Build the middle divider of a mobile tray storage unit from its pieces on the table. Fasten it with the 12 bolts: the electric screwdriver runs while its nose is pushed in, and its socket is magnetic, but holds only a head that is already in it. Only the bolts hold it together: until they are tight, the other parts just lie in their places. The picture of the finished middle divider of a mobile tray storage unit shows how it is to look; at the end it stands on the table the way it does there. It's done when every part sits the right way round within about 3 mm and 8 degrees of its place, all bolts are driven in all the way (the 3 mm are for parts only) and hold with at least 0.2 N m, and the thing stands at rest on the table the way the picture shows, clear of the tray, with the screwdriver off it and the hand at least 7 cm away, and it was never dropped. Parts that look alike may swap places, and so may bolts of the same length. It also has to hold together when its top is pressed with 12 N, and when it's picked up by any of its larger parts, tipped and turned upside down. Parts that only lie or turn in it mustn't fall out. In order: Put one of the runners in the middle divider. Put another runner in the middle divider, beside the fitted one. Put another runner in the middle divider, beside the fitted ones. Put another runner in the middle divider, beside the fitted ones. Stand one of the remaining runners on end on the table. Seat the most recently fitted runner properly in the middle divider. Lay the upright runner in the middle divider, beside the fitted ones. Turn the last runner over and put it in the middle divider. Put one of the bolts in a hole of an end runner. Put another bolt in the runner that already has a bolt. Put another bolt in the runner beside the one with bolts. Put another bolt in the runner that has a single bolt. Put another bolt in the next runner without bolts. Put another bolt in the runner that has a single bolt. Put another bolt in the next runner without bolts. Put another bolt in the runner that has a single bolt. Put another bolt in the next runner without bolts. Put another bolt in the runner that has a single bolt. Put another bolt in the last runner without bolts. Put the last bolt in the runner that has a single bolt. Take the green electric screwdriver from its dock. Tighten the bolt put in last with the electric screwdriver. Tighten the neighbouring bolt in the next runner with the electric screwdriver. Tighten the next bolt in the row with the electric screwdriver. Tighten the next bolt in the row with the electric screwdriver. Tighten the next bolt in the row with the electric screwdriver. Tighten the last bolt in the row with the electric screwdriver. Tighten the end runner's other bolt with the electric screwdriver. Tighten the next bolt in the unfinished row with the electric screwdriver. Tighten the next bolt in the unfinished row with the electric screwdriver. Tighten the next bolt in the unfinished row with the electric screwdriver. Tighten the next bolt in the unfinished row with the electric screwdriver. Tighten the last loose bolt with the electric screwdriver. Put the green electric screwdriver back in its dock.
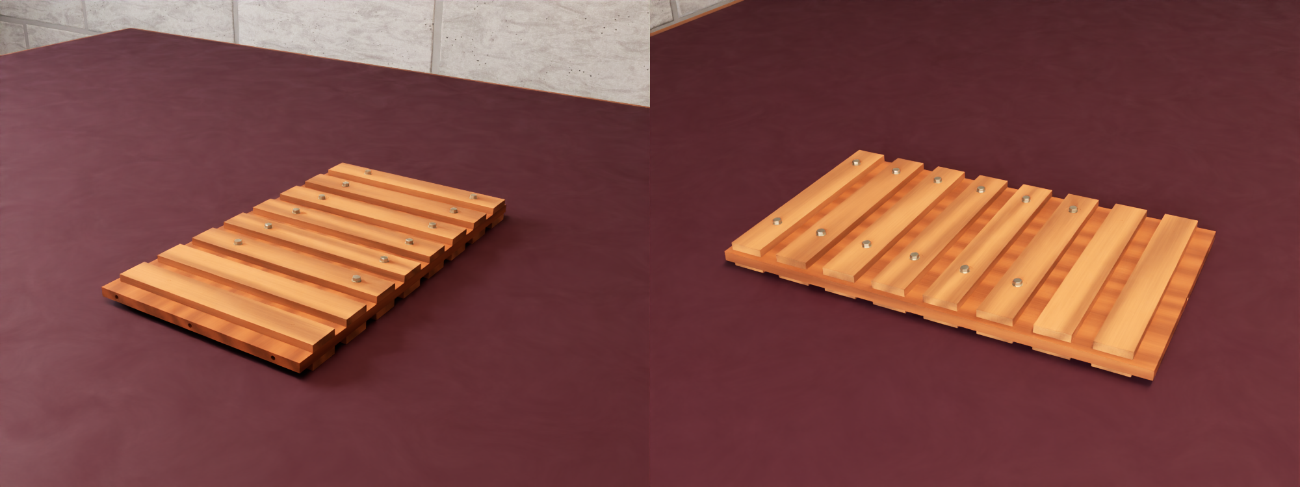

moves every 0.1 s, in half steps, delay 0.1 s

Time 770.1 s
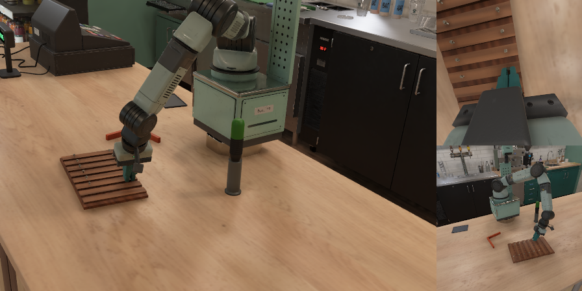C524 R448679579483592535590500545006e502559581

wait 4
R500498500
R500496500
R501496497
R502500496
R501504497
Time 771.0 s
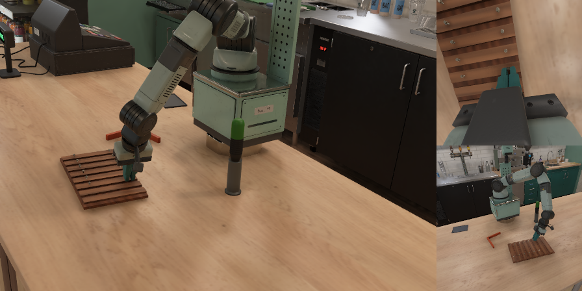C524 R448678579483592535589500545006e502559581

R500506500
R500504500
hold
hold
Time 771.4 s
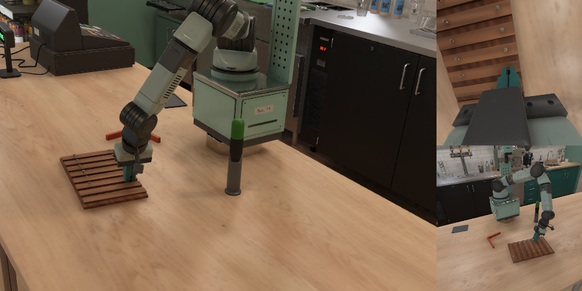C524 R448679579483592535589500545006e502560581

hold
hold
hold
hold
